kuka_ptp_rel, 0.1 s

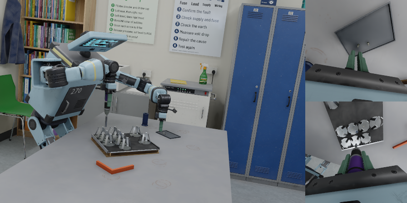R joints 124 43 -81 115 -80 100 19, 445 -177 246, 1 0 -100, 81 -59 0, 33. L joints 98 42 -79 82 -105 85 68, 573 283 30, 0 0 -100, 48 -87 -1, 9. Torso joints 391. Base. Camera 1483 -1687 649, -44 88 -20, 88 47 11

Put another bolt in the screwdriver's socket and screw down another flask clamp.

R: GRIP(0.0)
L: GRIP(19.0)
